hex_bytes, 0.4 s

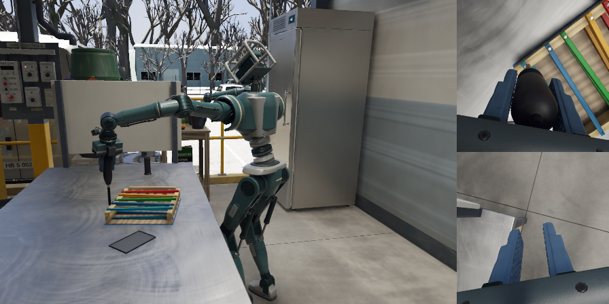R -187 344 2400, -23 93 30, 78 -1 63, 24. L -507 386 1350, -16 97 17, 74 0 67, 36. Base. Camera 1387, 0 22 97, 100 -1 0

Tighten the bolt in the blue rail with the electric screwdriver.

800800800800800800C7E978977810800800800FC8800800800
